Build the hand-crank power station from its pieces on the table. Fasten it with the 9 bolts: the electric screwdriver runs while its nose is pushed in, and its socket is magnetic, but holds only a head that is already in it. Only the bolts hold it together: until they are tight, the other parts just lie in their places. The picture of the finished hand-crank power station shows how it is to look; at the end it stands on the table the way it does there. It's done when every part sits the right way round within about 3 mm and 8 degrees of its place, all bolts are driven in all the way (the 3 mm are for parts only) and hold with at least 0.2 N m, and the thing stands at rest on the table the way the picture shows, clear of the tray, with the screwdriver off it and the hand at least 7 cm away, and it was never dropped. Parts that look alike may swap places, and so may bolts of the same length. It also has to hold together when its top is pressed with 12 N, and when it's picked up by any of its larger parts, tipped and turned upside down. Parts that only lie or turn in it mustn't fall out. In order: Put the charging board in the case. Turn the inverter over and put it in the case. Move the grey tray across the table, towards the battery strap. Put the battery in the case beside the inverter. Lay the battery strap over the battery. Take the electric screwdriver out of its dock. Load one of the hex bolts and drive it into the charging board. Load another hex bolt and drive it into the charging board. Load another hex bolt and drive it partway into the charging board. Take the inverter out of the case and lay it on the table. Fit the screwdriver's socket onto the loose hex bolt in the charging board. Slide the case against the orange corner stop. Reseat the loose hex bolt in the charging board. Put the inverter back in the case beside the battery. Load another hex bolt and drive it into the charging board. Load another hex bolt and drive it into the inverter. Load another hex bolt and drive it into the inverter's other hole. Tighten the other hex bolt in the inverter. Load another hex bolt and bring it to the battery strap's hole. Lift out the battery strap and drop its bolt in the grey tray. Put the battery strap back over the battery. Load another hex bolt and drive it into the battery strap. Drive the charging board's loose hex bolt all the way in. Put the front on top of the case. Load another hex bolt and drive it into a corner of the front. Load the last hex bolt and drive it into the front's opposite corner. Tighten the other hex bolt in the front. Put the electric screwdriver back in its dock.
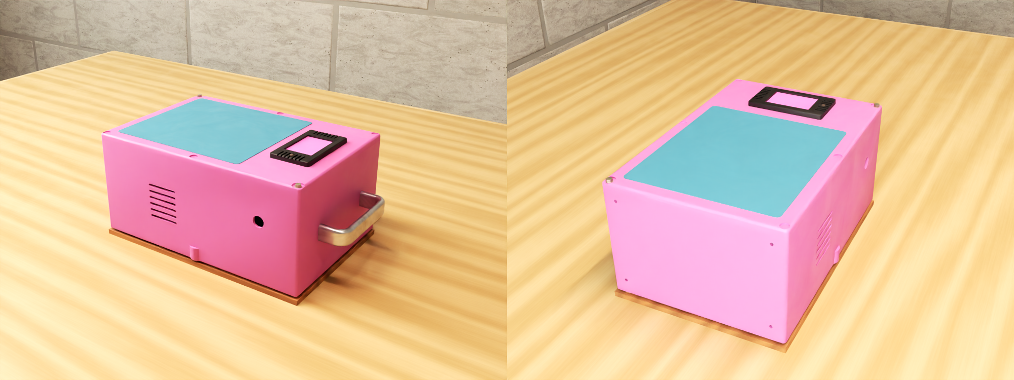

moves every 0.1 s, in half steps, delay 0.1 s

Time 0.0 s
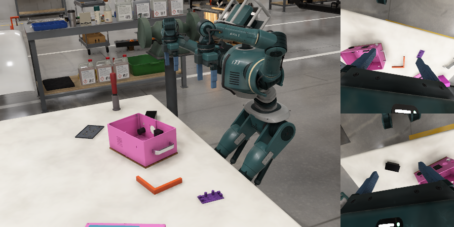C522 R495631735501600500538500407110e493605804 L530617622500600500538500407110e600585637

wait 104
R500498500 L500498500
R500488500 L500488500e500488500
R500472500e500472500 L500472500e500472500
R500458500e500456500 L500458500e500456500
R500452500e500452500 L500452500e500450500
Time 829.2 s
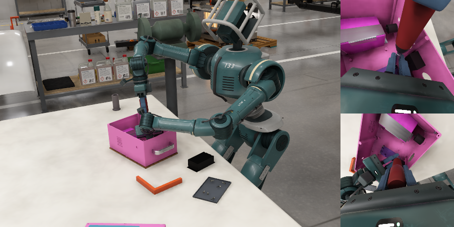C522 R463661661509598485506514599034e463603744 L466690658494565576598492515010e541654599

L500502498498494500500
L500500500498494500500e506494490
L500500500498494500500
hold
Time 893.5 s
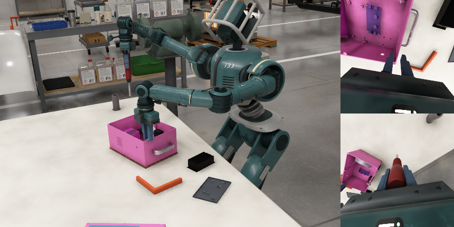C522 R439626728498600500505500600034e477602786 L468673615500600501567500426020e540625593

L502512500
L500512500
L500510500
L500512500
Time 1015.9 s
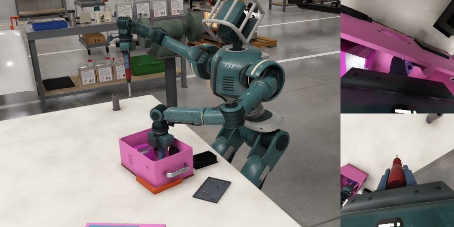C522 R439626728498600500505500600034e477601786 L481698613500600500570500429000e550637584

L500482500
L500472500
L500464500
L500460502
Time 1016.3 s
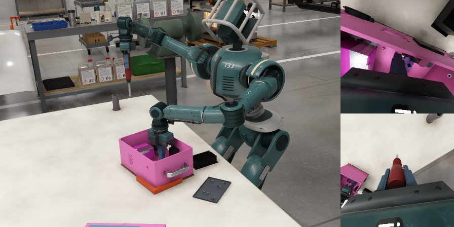C522 R439626728498600500505500600034e477601786 L481695613500600500570500429000e550636584

L500464502
L500476500
L500486500
L500494500
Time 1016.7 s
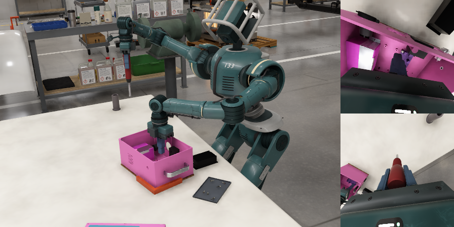C522 R439626728498600500505500600034e477601786 L481688613500600500570500429000e550632584

hold
hold
hold
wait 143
L500500498502500498500
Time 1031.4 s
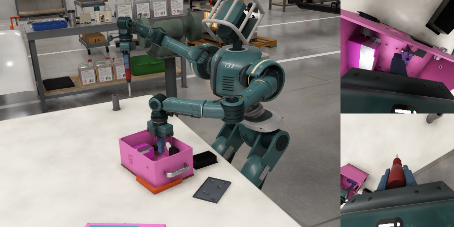C522 R439626728498600500505500600034e477601786 L481687613500600500570500429000e550632584

L502500498504496496500
L502498496508492494500
L504496496512486490500
L506494494517480487500
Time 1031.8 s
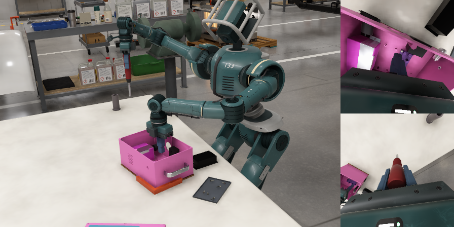C522 R439626728498600500505500600034e477601786 L481687613503600505573501432000e550632584

L508494494521478485500
L506494492521476485500
L506496492519478487500
L506502498514482489500
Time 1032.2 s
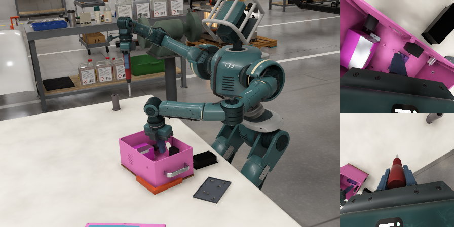C522 R439626728498600500505500600034e477601786 L483685611512597520584501445000e550633584

L508512502510488492500
L506522504506494494500
L504526506
L504524508
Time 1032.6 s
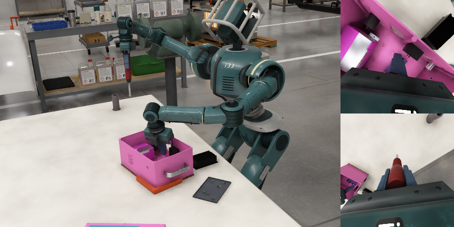C522 R439626728498600500505500600034e477601786 L484688612515595528588500452000e550636585

L504516506
L502508500
hold
hold
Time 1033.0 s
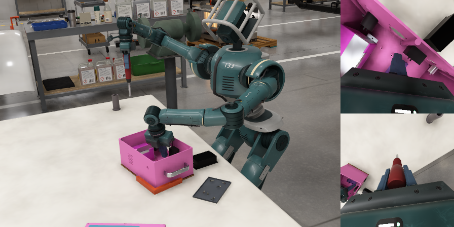C522 R439626728498600500505500600034e477601786 L484691613515595527587500451000e550638585

L500500500
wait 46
L500504502
L502510502500498502500
L502512502e506500496
L504512502
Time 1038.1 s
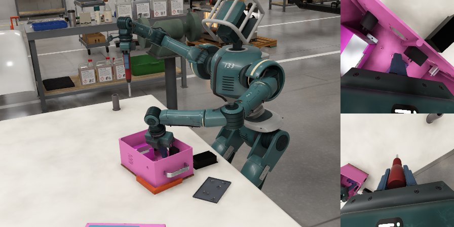C522 R439626728498600500505500600034e477601786 L485693613514595527588501452000e550638585

L502510504
L504512504
L502510504
L502510502
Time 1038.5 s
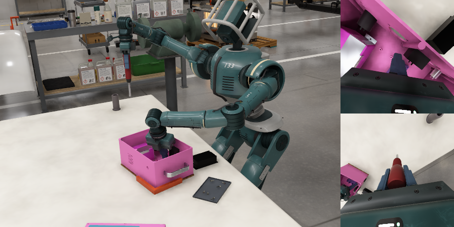C522 R439626728498600500505500600034e477601786 L485695614514595527588501452000e551639584

L502510502
L502508502
L500506502
L500504500
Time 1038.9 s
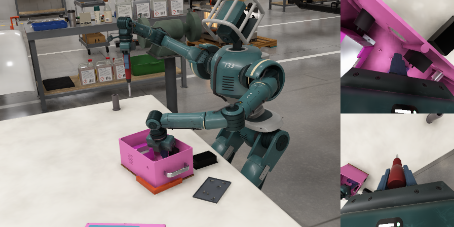C522 R439626728498600500505500600034e477601786 L485697614514595527588501452000e551640584

L502504500
hold
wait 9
L498500498
hold
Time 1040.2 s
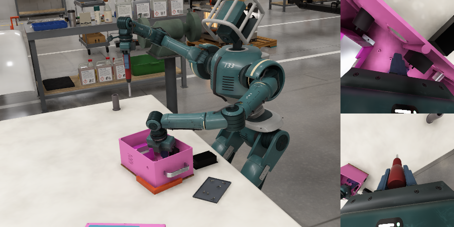C522 R439626728498600500505500600034e477601786 L486698614514595527588501452000e551640584

L498502498
L498502496
hold
L498500496
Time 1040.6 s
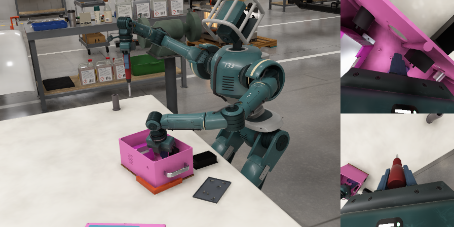C522 R439626728498600500505500600034e477601786 L485698614514595528588501452000e551640585

L498500494
hold
L500500500500500500500
hold
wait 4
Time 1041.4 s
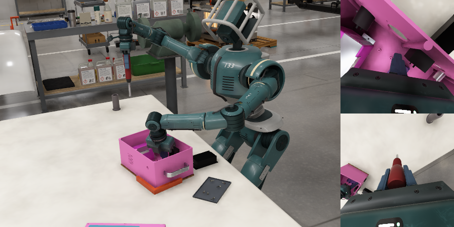C522 R439626728498600500505500600034e477601786 L485698614515595528588501452000e551640585

hold
hold
L498500498
L498502496
L498502494
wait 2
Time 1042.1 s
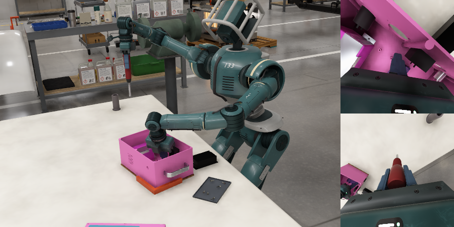C522 R439626728498600500505500600034e477601786 L485698614515595528588501452000e550640585

hold
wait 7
L500502492496500500500
L498504492
hold
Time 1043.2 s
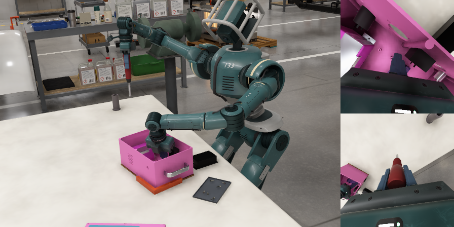C522 R439626728498600500505500600034e477601786 L485698614515595528588501452000e550640585

hold
hold
hold
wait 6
L498502490
